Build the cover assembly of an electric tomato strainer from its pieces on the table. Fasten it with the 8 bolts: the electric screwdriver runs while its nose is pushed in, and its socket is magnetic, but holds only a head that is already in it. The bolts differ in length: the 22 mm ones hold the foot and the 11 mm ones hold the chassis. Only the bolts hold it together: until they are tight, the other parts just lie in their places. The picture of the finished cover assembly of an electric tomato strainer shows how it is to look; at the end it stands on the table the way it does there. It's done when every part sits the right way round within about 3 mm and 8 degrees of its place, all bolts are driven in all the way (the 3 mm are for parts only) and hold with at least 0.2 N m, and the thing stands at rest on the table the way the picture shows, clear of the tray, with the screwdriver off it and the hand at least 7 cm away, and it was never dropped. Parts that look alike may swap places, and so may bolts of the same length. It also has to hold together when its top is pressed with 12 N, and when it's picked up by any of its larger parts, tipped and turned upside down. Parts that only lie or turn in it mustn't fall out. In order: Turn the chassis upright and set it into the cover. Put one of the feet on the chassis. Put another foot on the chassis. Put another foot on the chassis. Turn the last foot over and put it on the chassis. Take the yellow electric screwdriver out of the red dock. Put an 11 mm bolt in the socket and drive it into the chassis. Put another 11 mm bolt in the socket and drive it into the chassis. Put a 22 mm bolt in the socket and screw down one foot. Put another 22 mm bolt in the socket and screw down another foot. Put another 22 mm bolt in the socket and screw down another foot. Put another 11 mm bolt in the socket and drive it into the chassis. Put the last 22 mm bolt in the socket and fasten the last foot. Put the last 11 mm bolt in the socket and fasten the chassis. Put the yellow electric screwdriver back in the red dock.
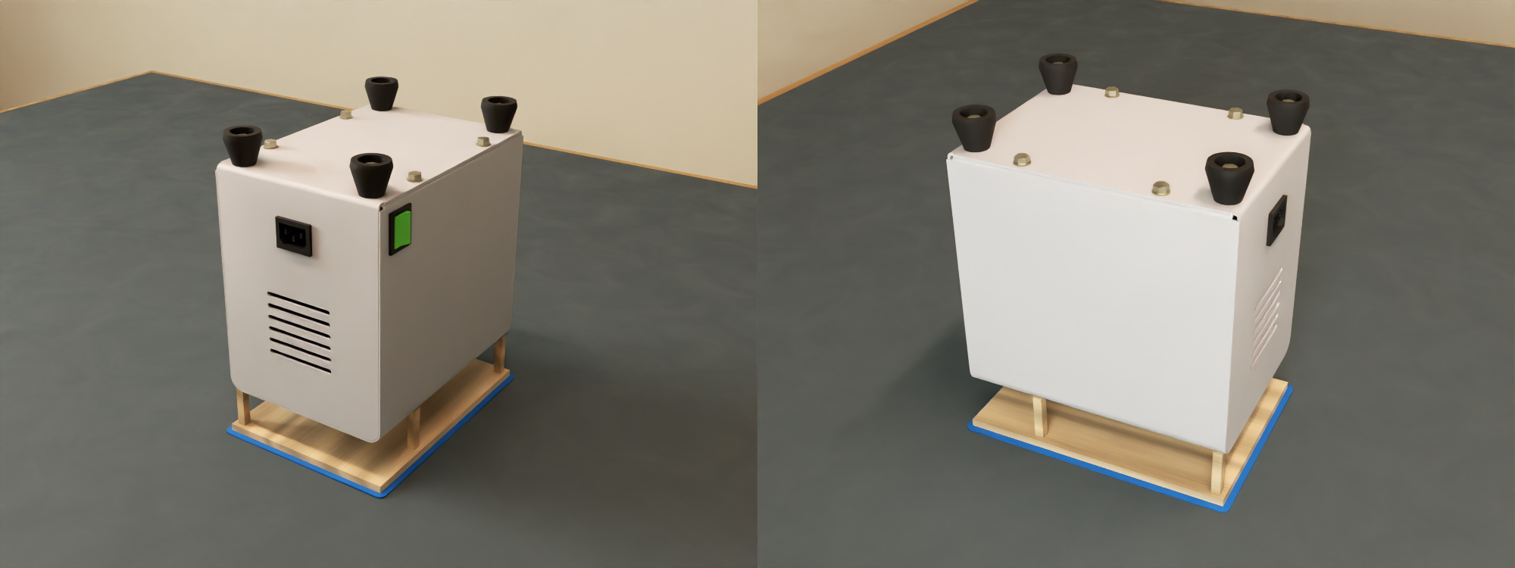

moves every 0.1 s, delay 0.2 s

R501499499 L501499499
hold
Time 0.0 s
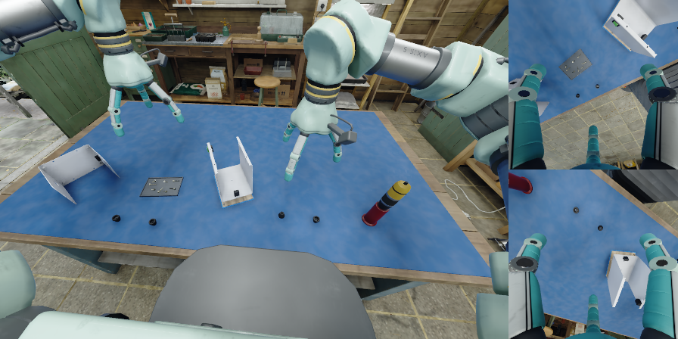C547 R533580329500600501400500508142t500418647i571541647m429541647e598536305 L432567353500600500600500492142t500582647i571459647m429459647e392524297 E505547

hold
L501498498
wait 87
B500504500
B500512500
B500522500
B499531500
B499539500
B499547500
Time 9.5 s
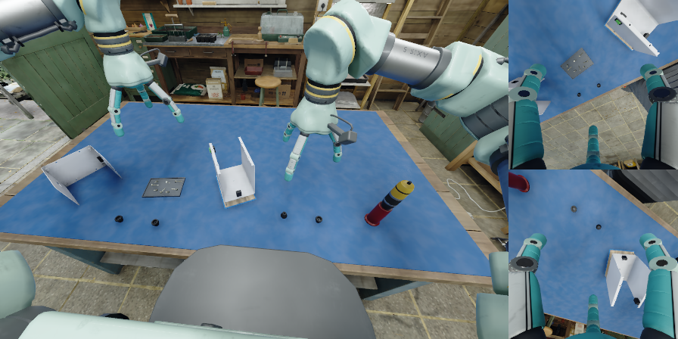C547 R533581329500600501400500508142t500418647i571541647m429541647e596536305 L432567353499600500600501492142t500582647i571459647m429459647e390524298 E505547

B500554500
B500559499
R499499499 B499562499
B499564500
B499566500
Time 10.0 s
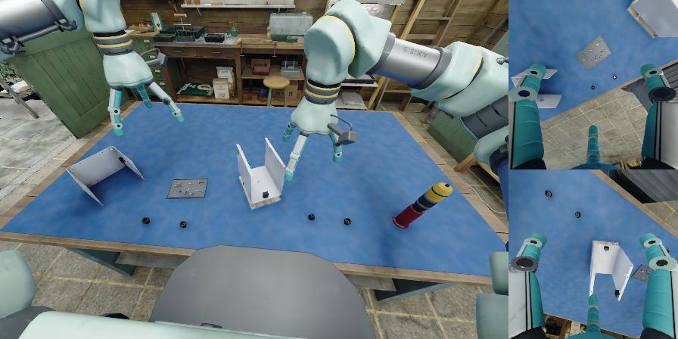C547 R533580329500600501400500508142t500418647i571541647m429541647e597536305 L432567353500600500600500492142t500582647i571459647m429459647e391524298 E505547

B499566500
B499564500
B499560500
B499555499
B499550499
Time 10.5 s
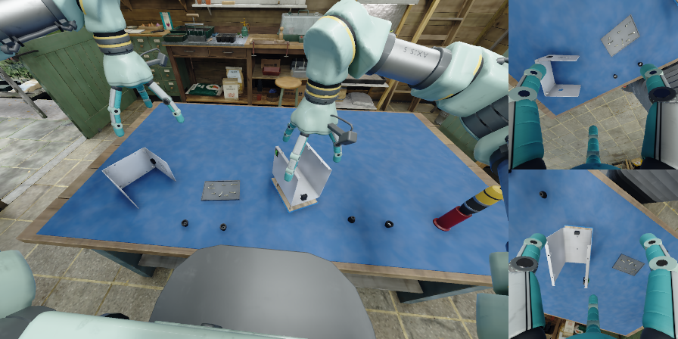C547 R533580329500600501400500508142t500418647i571541647m429541647e598536305 L432567353500600500600500492142t500582647i571459647m429459647e392524297 E505547

B500543500
B500535500
B500526500
L503498499 B500517500
hold
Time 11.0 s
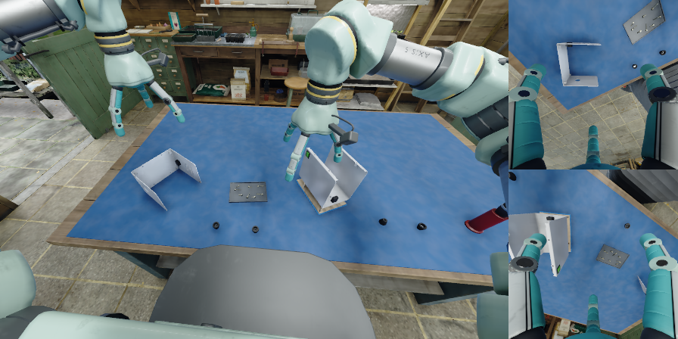C547 R534580329500600501400500508142t500418647i571541647m429541647e599536305 L433567353500600500600500491142t500582647i571459647m429459647e393524298 E505547

hold
hold
hold
hold
hold
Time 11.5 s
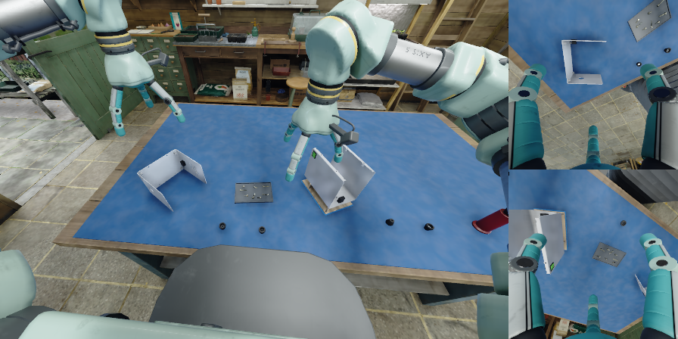C547 R534580329500600501400500508142t500418647i571541647m429541647e598536305 L433567353500600500600500491142t500582647i571459647m429459647e392524298 E505547

hold
hold
hold
hold
hold
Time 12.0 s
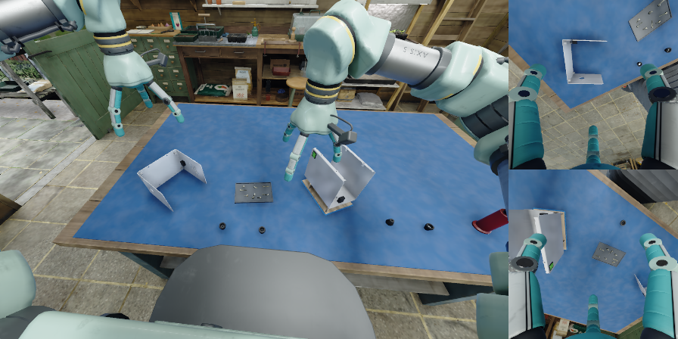C547 R533580329500600500400500508142t500418647i571541647m429541647e598536305 L432567353500600500600500492142t500582647i571459647m429459647e392524297 E505547

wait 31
Rt500502500i499499500m501499500 Lt500498500i498501500m502501500
R503494498t500510500i492495500m508495500 L497498501500501500500t500490500i491505500m509505500
R506488497500501500500t500512500i490494500m510494500 L491499505500502500500t500488500i490506500m510506500
R518482495500504500500t500511500i490495500m510495500 L482511510500507500500t500489500i490506500m510506500
R531478493500508500500t500507499i491495499m509495499 L474529515500512500500t500492500i491505500m509505500
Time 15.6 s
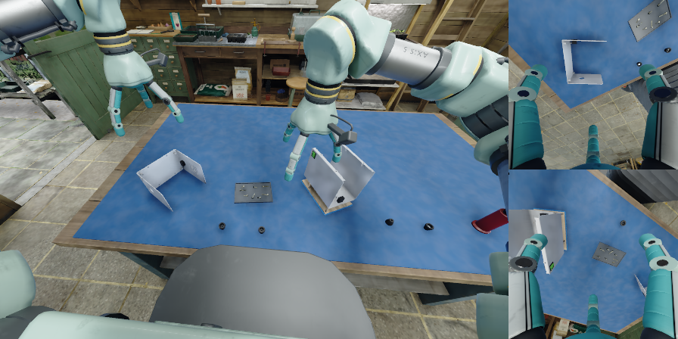C547 R533580329500600500400500508142t500421647i568539647m432539647e598536305 L432567354500600500600500491141t500579647i568461647m432461647e392524297 E505547

R545480490500512500500t500506500i491495500m509495500 L470547517500518500500t500494500i490506500m510506500
R554484488500516500500t500505500i491495500m509495500 L471555518501522500500t500495500i490506500m510506500
R559490486500519500500t500506500i490494500m510494500 L473559516501524500500t500495500i490506500m510506500
R561495485500521500500t500507500i490494500m510494500 L474560515501525501500t500494500i490506500m510506500
R561499486500521500500t500508500i490494500m510494500 L477560513501523501500t500492500i490506500m510506500
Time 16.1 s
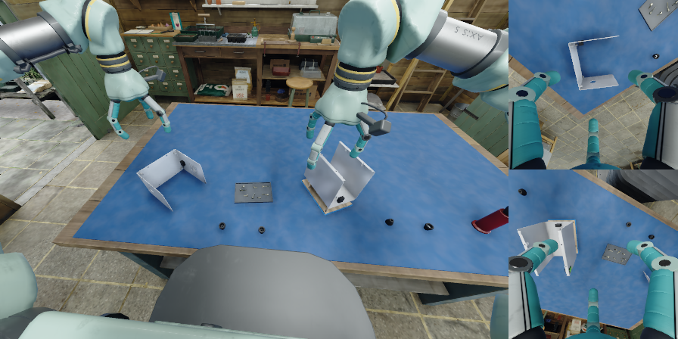C547 R547573327500600501402500520109t500435647i553531647m447531647e608532297 L422580360500600499596499473107t500564647i552470647m448470647e389531298 E505547

R561503488500520500500t500508500i490494499m510494499 L479558511501520500500t500491500i490506498m510506498
R558507489500518500500t500508500i496498500m504498500 L484552509501515500500t500491500i490506494m510506494
R552512489500515499500t500508500i496498499m504498499 L488544507500510500500t500491500i489506490m511506490
R542516490500510499500t500508500i498499499m502499499 L493532504t500492500i495503494m505503494
R530518492500506499500t500501500i497499500m503499500 L497521502t500489494i496502494m504502494
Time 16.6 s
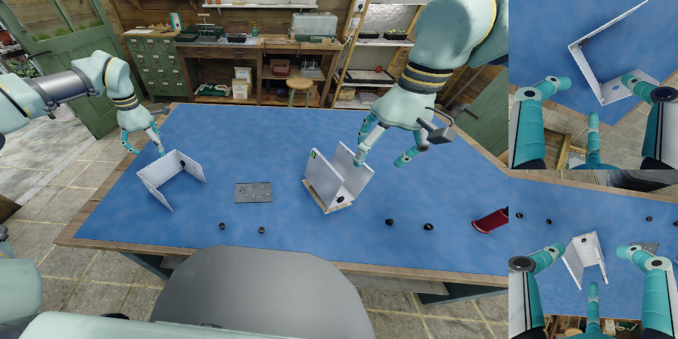C547 R572573322500600501412499548080t500447647i539523646m460523646e626534281 L412605366500600500583500444077t500553647i537479645m463479645e386544300 E505547

R519516495t500508499i488493497m512493497 L499511500t500488490i497501495m503501495
R510512497t500515497i480488494m520488494 L500504500501500500500t500488488
R505507498t500520496i476486491m524486491 Lt500492496i496502497m504502497
Rt500499500i508505502m492505502 Lt500493501i490506495m510506495
Lt500489499i483510491m517510491
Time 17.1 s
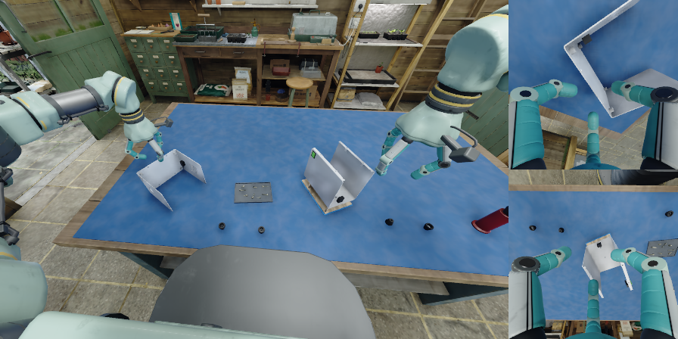C547 R584580319501600501417500556056t500458646i529517644m471517644e634540272 L410615368500600500580500441052t500536638i529483634m471483634e386549301 E505547

Lt500505502i503499501m497499501
L500499498t500504497
Lt500506497
hold
hold
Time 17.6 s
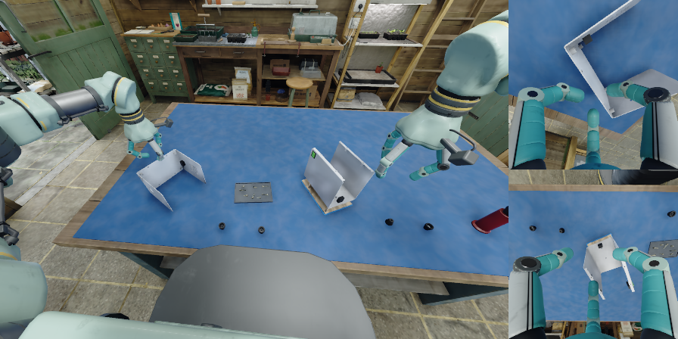C547 R585581319501600501417500556068t500458646i536521646m464521646e634540272 L410615368500600500580500441041t500533638i523487632m477487632e386549301 E505547

hold
hold
L500498499
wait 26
L500500499
L500503499
L500508498
L500514498
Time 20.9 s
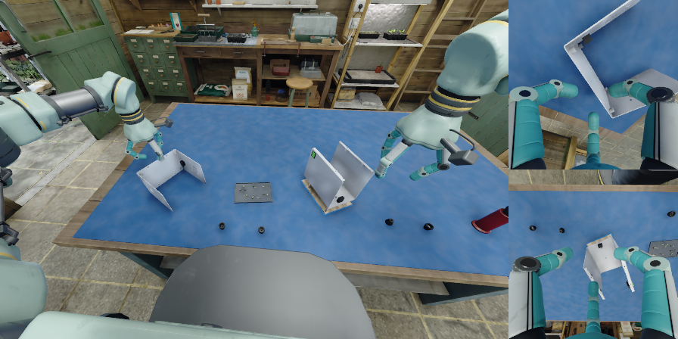C547 R585581319501600501417500556069t500458646i537522646m463522646e634540272 L410615368500600500580500441050t500533634i528484634m472484634e386549301 E505547

L500519498
L500523497
L500523498
L500522497
L500516498
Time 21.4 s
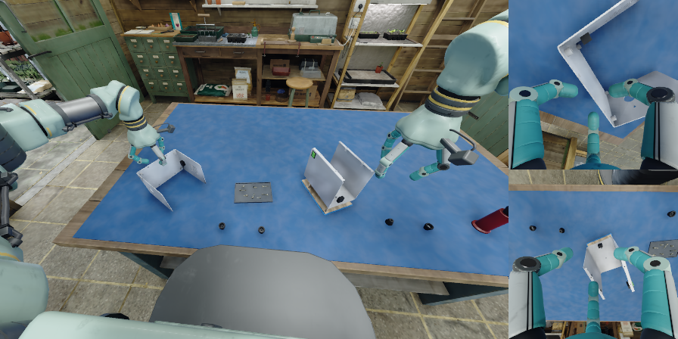C547 R585581319501600501417500556069t500458646i537522646m463522646e634540272 L410622367500600500580500441050t500533634i528484634m472484634e386552301 E505547

L501511498
hold
hold
L500499499
L500499499t500498499i499500499m501500499
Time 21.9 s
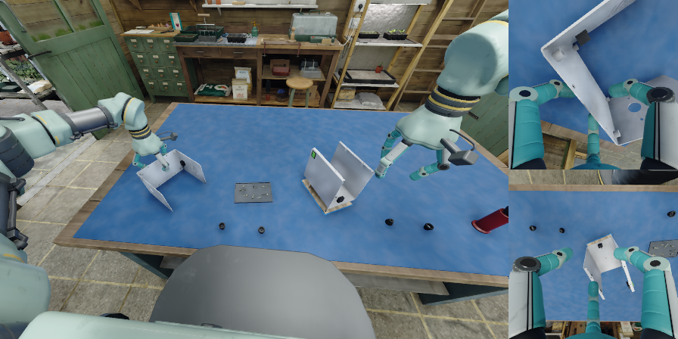C547 R585581319501600501417500556069t500458646i537522646m463522646e634540272 L410629367500600500581500441050t500533634i528484634m472484634e386556301 E505547

Lt500494499i496502499m504502499
Lt500495499
Li496502499m504502499
Li495503500m505503500
Lt500497500i495503500m505503500
Lt500493500
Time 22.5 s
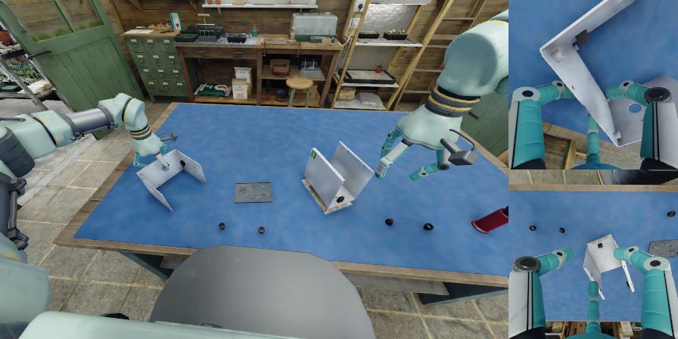C547 R585581319501600501417500556069t500458646i537522646m463522646e634540272 L410629367500600500580500441041t500528633i525486633m475486633e386556301 E505547

Lt500495500i495503500m505503500
Lt500496500i495503500m505503500
Lt500497500i495503500m505503500
Lt500497500i495503500m505503500
Lt500496500i495503500m505503500
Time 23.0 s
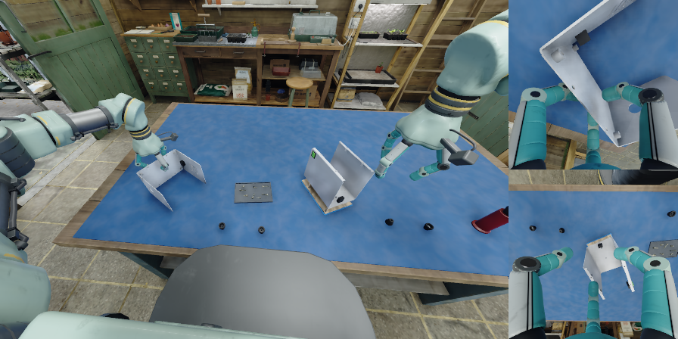C547 R585581319501600501417500556069t500458646i537522646m463522646e634540272 L410629367500600500580500441027t500522633i518489633m482489633e386556301 E505547

Lt500496499i495503499m500500499
Lt500496499i495503499m499500499
Lt500496500i495503499
Lt500496500i495504499
Lt500496500i495504499
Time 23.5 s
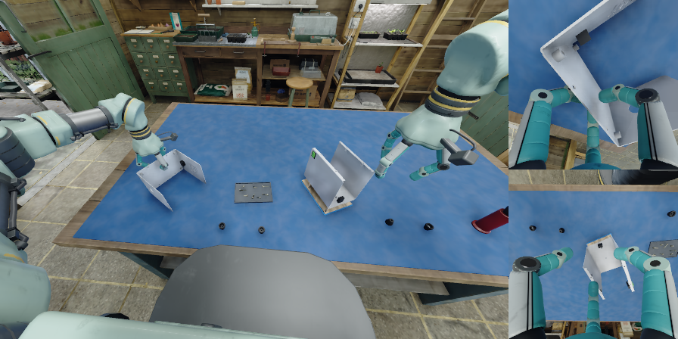C547 R585581319501600501417500556069t500458646i537522646m463522646e634540272 L410629367500600500580500441016t500517632i512492633m485491633e386556301 E505547

Lt500496500i495505499
Lt500496500i495505499
Lt500496500i495505498
Lt500496500i499503498
Lt500496500
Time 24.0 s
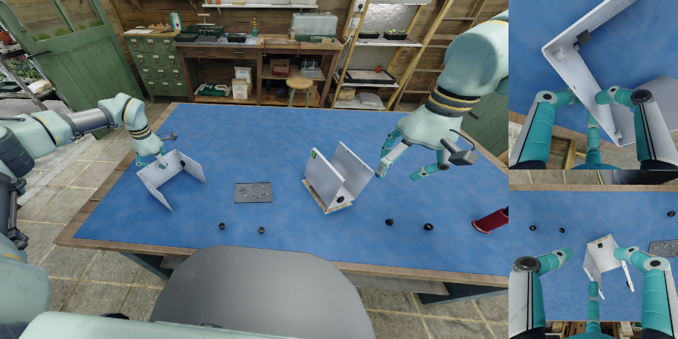C547 R585581319501600501417500556069t500458646i537522646m463522646e634540272 L410629367500600500581500441010t500511632i508493635m484491632e386556301 E505547

Lt500495500
Lt500497498i492507494m506503497
Lt500493493i485512487m512507491
Lt500489489i480515480m518510486
Li484514483m514509489
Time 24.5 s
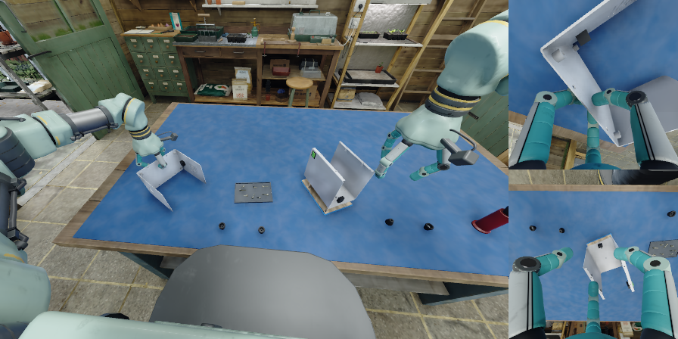C547 R585581319501600501417500556069t500458646i537522646m463522646e634540272 L410629367500600500581500441006t500506633i507492634m486492632e386556301 E505547

Lt500487490i485514485m513509490
hold
Lm513509489
hold
Li486515484
hold
Lt500487489
Li486515485
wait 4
Li487516485
hold
L501496498
L502492498
L503484497
L504475497i487516485
L504465496
L506459495i484514483
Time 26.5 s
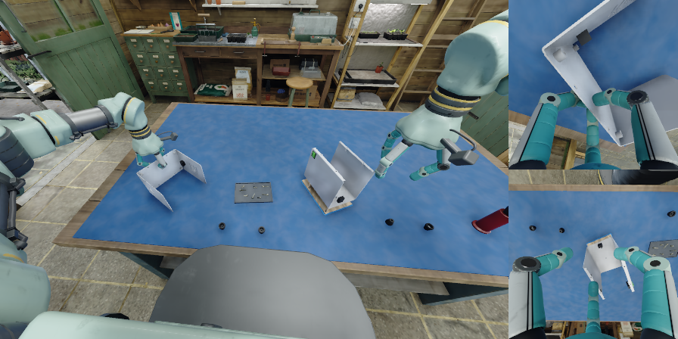C547 R585581319501600501417500556069t500458646i537522646m463522646e634540272 L411628367500600500580500441001t500507632i503494633m490493630e386555301 E505547

L508456492500499500500t500486489
L509456488500497501500
L511461482501492502500t500485487
L513468476502487504500i487513485
L517478468503481506500
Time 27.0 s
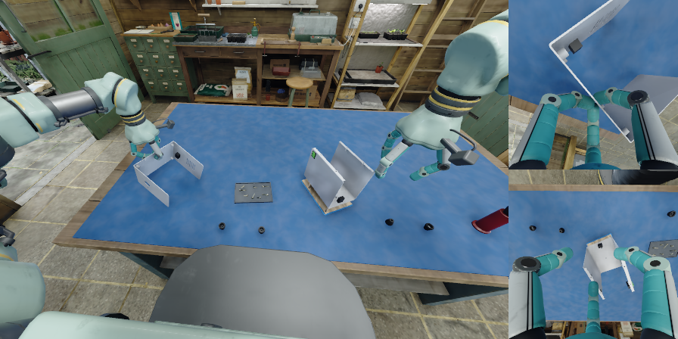C547 R585581319501600501417500556069t500458646i537522646m463522646e634540272 L413613365499600501581501441002t500509635i501494631m489495631e385547299 E505547

L519486462504476509500
L521491457504472510500
L523493455504471511500
L524493455503470511500
L526494455502470511500
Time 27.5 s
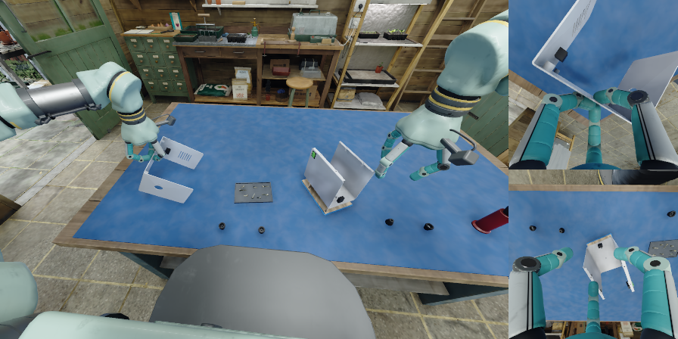C547 R585581319501600501417500556069t500458646i537522646m463522646e634540272 L419605352488599504593513466001t500509635i500495631m489496630e381543294 E505547

L527494456500470511500
L528494457499471511500
L528494459498471511500
L528495460498471511500
L528495460497471511500
